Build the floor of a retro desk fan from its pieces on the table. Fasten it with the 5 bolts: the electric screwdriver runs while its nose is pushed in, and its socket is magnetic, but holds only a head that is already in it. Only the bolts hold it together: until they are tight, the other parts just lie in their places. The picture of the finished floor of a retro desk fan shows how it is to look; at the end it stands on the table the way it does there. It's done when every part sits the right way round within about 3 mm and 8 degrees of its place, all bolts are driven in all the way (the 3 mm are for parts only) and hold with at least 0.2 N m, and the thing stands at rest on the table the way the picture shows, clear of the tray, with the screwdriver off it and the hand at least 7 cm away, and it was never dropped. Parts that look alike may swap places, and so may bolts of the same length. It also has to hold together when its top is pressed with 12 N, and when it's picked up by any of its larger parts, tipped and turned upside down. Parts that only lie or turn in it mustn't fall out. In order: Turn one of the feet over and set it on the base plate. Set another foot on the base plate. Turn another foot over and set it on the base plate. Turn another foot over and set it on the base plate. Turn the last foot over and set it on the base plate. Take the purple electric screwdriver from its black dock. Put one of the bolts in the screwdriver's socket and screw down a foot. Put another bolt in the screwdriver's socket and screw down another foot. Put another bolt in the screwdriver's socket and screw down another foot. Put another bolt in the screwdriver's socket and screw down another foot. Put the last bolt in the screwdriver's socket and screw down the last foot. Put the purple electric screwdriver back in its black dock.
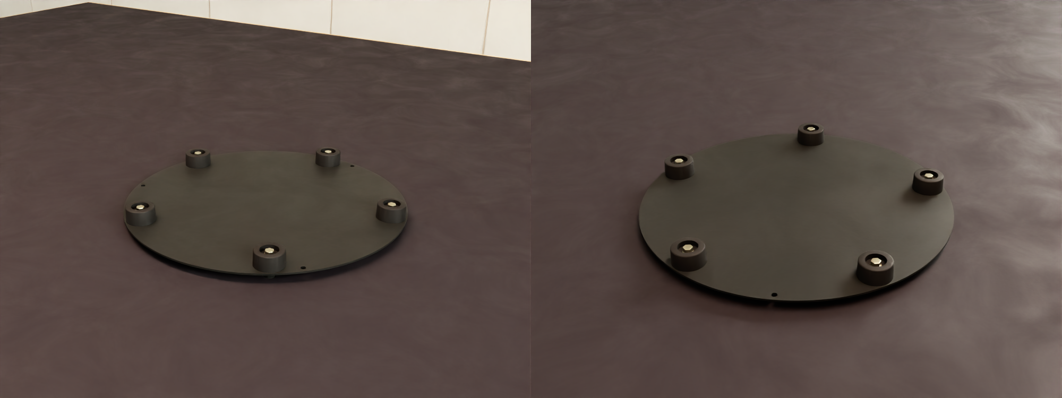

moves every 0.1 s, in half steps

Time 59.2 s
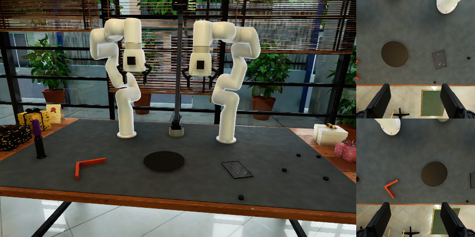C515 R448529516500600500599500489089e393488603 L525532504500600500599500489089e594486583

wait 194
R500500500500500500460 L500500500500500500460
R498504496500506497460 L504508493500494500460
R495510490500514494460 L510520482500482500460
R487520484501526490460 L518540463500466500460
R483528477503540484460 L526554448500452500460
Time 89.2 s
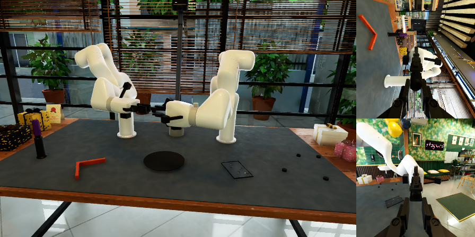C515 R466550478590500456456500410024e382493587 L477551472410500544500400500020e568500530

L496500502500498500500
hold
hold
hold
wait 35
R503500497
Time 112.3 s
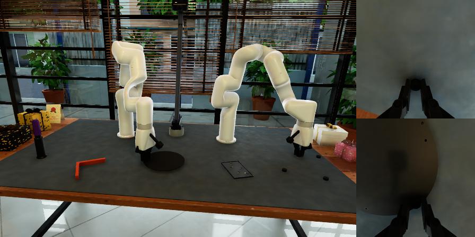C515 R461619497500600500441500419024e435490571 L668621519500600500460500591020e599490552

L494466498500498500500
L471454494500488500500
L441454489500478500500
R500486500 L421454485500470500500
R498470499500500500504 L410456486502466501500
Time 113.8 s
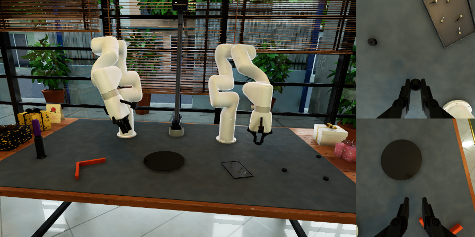C515 R439577491539592495474506404025e404485594 L602599507501600500405501530020e577487597

R452428488488480477500 L397498483500462503500
R458436488491482479500 L395498481499462502500
R471452491493488484500 L395498478499462502500
R477468493495492488500 L393500480499462502500
R487482497498494493500 L397500483500462503500
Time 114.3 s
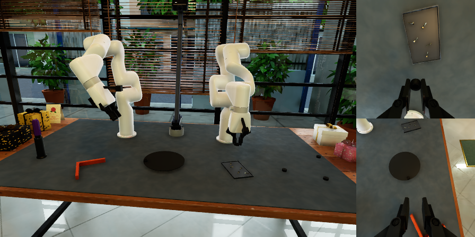C515 R429562489555583494488501401025e399486597 L574599502501600500400501494020e576487596

R491488498498496496500 L397500483500462503500
L394502483499462502500
R497498500 L394506483500462500500
L395508481500462500500
L398508481499462502500
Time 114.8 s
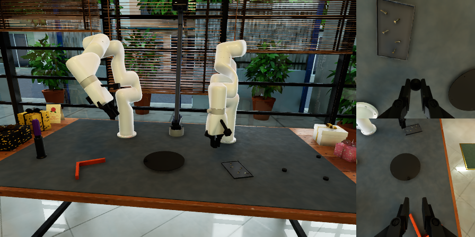C515 R428560489557582494490500401025e399486596 L545600498501600500409501459020e574485584

L396510480499462502500
R501500498 L398514478499462502500
L399522482499462502500
L402526485499464502500
L407528486500466500500
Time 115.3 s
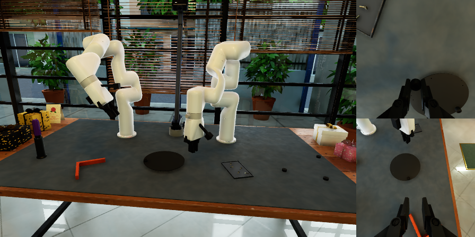C515 R428560489557582494490500401025e399486596 L517605493500600500429500430020e573486561

L418530485500470500500
L449532488499480502500
L478534495499490502500
L497526497
L500516500
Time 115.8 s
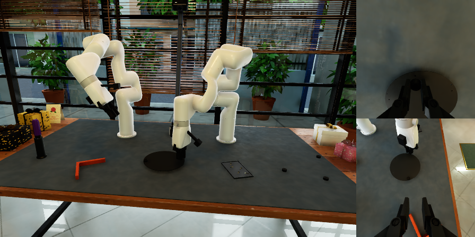C515 R428560489557582494490500401025e399486596 L505613491500600500441500419020e570491545

hold
hold
L501500498
hold
hold
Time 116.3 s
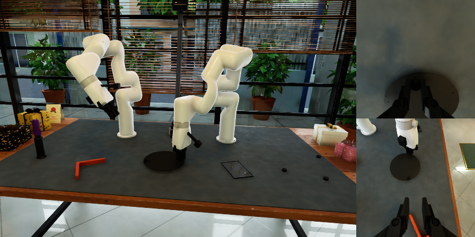C515 R428560489557582494490500401025e399486596 L505614490500600500441500419020e570491545

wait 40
L499502502
L499506502
L500510503
L502512501
L500512503
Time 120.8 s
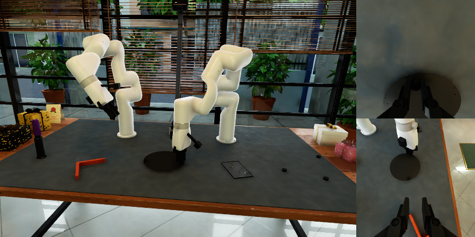C515 R428560489557582494490500401025e399486596 L505616491500600500441500419020e570492544

L502512501
L500510500
L500510500
L497510500
L498508499
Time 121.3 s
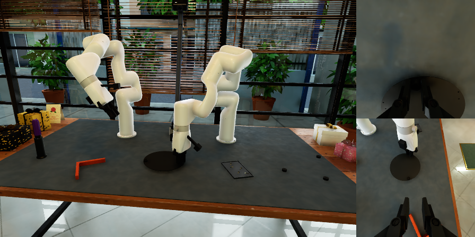C515 R428560489557582494490500401025e399486596 L505619491500600500441500419020e569493541

L498504499
L500500500
hold
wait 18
L500500500500500500514
L500500500500500500504
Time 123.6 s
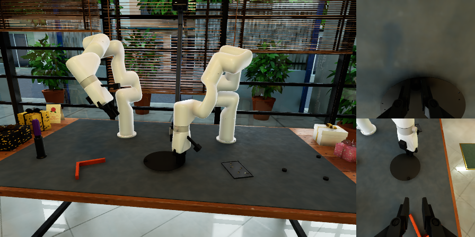C515 R428560489557582494490500401025e399486596 L505619491500600500441500419020e569493541

hold
hold
hold
hold
L500490500
L502474501
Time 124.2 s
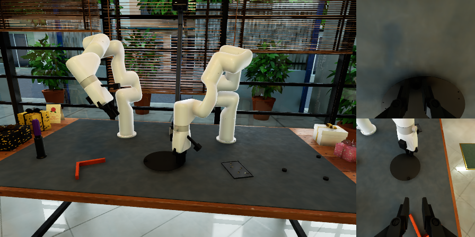C515 R428560489557582494490500401025e399486596 L505618491500600499441499419024e569493542

L514456499500498500509
L541446498
L565440492500494500500
L579446491502492501500
L590454490503492500500
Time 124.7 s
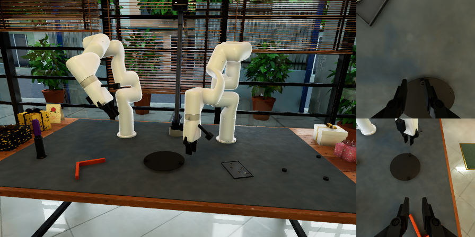C515 R428560489557582494490500401025e399486596 L520603490499600499445499417033e573486559

L597462488501492498500
L598468490500492500500
L598478490500492500500
L601484489501492498500
L604492492501492498500
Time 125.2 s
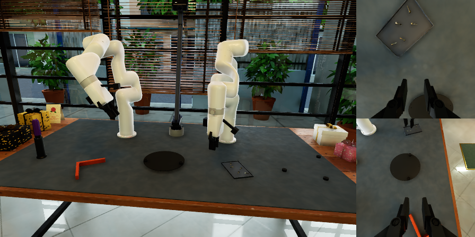C515 R428560489557582494490500401025e399486596 L547597487500600499451499413033e574484575

L606494490500490500500
L604496489500490500500
L605494488500492500500
L606498490501492498500
L606500490501492498500
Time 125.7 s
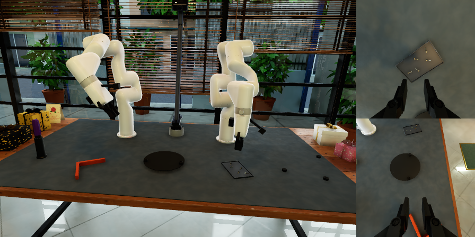C515 R428560489557582494490500401025e399486596 L575596484500600500458500409033e575484578

L603504491501492498500
L604506489500490500500
L600510491500492500500
L600514491498492499500
L600518491498492499500
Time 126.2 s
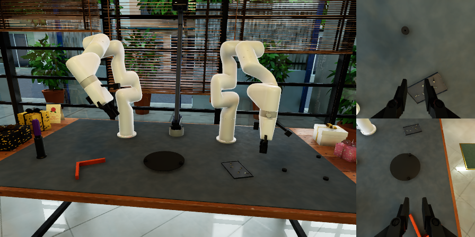C515 R428560489557582494490500401025e399486596 L603598481499600500465499406033e580484571

L597528491501492498500
L596540490500492500500
L582546491498494499500
L575546493498494499500
L553544493498496499500
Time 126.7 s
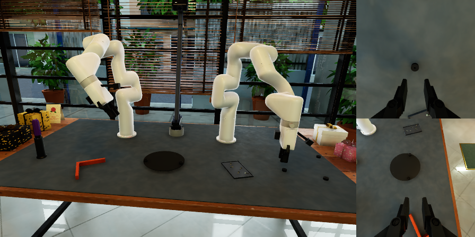C515 R428560489557582494490500401025e399486596 L627609479499600500472500404033e589487557

L525540495
L508532497
L501520498
L498510499
hold
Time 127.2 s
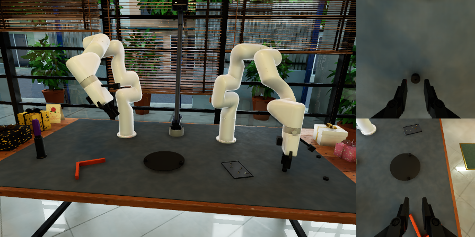C515 R428560489557582494490500401025e399486596 L629616479500600499472499404033e593489552

L497500500500498500500
hold
L500500500
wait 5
L500504500
L500514500
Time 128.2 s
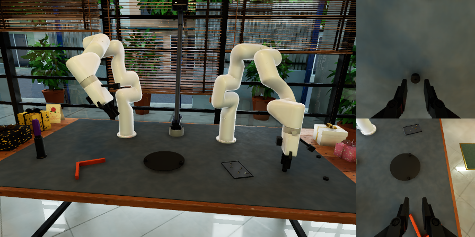C515 R428560489557582494490500401025e399486596 L629616479500600499473499404033e593489551

L500522500
L500520500
L500516500
L500512500
L500510500
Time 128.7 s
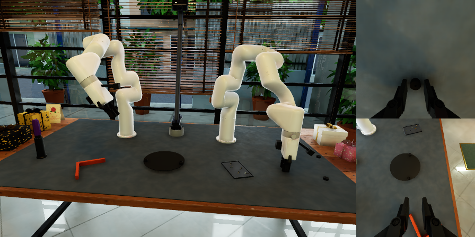C515 R428560489557582494490500401025e399486596 L629620479500600499473499404033e595490548

hold
hold
L500498500500500500467
hold
hold
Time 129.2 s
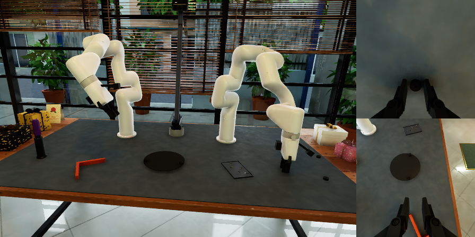C515 R428560489557582494490500401025e399486596 L629621479500600500473500404031e595490548

hold
hold
hold
hold
hold
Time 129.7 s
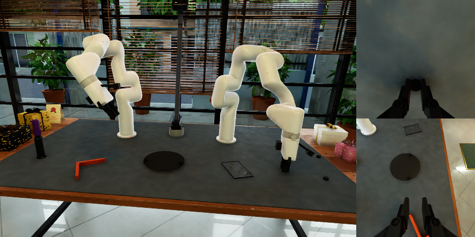C515 R428560489557582494490500401025e399486596 L629621479500600500473500404020e595490548

hold
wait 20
R504496498500502497500 L500492500
R513490498501506493500 L498474499
R524480497502512489500 L484456497503504505500
R534472495503518484500 L454444495505512515500
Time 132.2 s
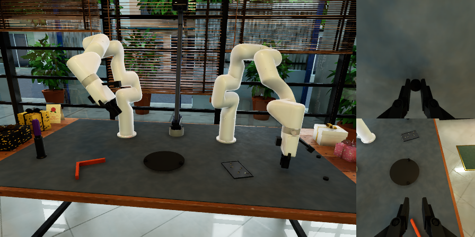C515 R431558488561579492485502401025e398486597 L627616479498600500472500404020e593489551

R542470491504524480500 L431440494509516523500
R547476491504524474500 L421438493511516528500
R550482490505524473500 L412442496512518532500
R549490492506524471500 L407448494510520532500
R551494493506522471500 L406454493508520533500
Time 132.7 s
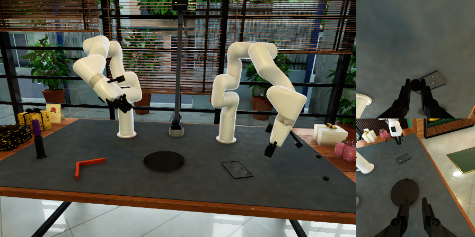C515 R445552485575562480463514408025e395487601 L603599477473595511455498411020e588487556

R549498492508524470500 L403456491507520535500
R549498492508522470500 L407462492508518536500
R547500491509520471500 L406464490508518536500
R549498492509518468500 L405462488506516536500
R549500492509518468500 L407462489504516535500
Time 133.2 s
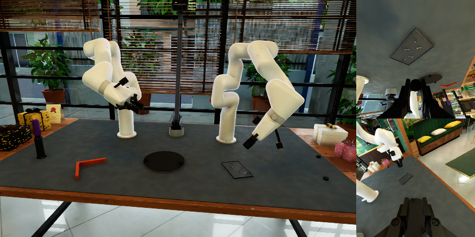C515 R458551483586541469454534418025e393488599 L578589475447582523443487419020e588488553

R547500491510518469500 L408462490503516537500e514510475
R547500491512516468500e494500474 L403460491504516538500
R547500491510514467500 L408458490503514539500
R547500491510512467500 L407458492502514538500
R551500493510510467500 L410458494500512537500
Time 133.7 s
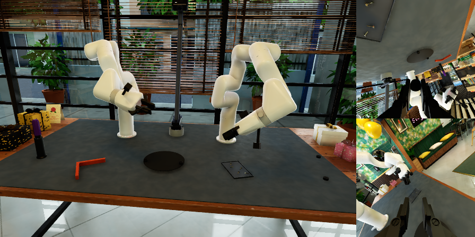C515 R472550480590518461458556429025e393488592 L553578472427560534440468427020e591490546

R548500493511510465500 L406454493499510538500
R549498489512510468500 L408452490499508538500
R550496485508508472500 L409450493500510540500
R548496483504504480500 L410450494499510538500
R537498484 L411452493499508538500
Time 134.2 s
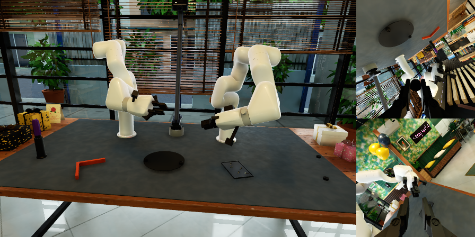C515 R485550477590500456469570436025e407485584 L528564470415533541448447433020e591494539

R526498488 L411454493499506538500
R518498492 L411454493499504538500
R511500496 L413454494497502537500
L423462495498502533500
L440472496499500526500
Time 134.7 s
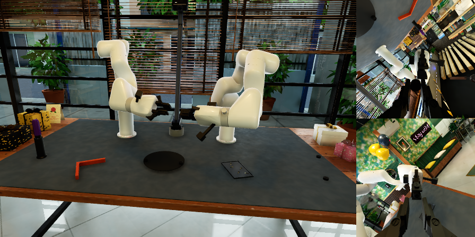C515 R488550475590499456469570436025e412485582 L505552469410505544465431436020e591499531

L455482501500500516500
L471490504499498507500
L482498506
L493502502
hold
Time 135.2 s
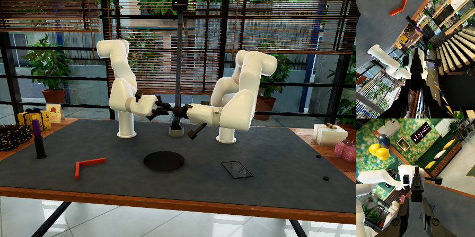C515 R488549475590499456469570436025e412485582 L499551469410500543469430436020e589500529

L499500502
hold
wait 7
R501502498
R507502495
R510502495
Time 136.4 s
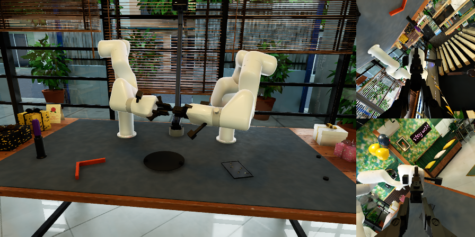C515 R489550475590499456469570436025e414485582 L499551470410500543469430436020e589500529

R511500493
R511502493
R510502495
R510504495
R511500496
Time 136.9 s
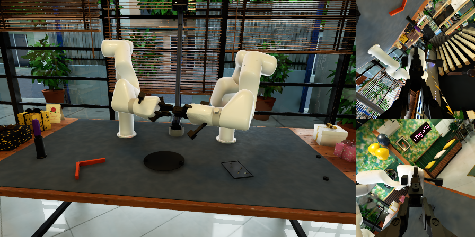C515 R492550473590499456469570436025e419485581 L499551470410500543469430436020e589500529

R510500498
R505502497
R505502497
R504500498
R504500498
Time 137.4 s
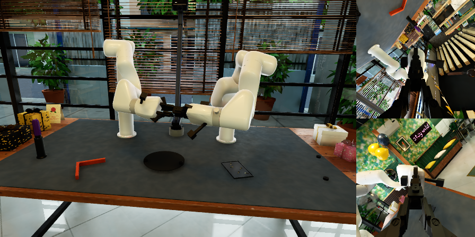C515 R493551472590499456469570436025e421485580 L499551470410500543469430436020e589500529

R504500498
R506502500
R506500500
R507500498
R500500500 L500500500
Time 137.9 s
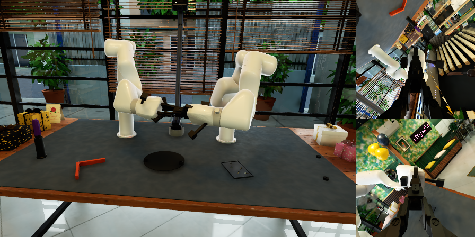C515 R494551472590499456469570436025e422485580 L500551469410500543469430436020e589500529

hold
hold
L500500500
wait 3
R499500502
hold
R499500502501500498475
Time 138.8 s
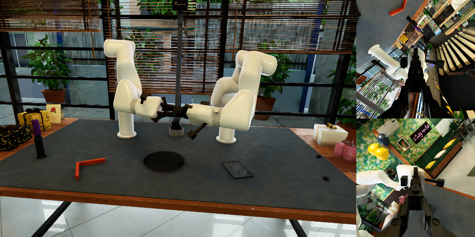C515 R494551472590499456469570436025e422485580 L499551470410500544469430436020e589500529

hold
R498500499500500500500
hold
hold
hold
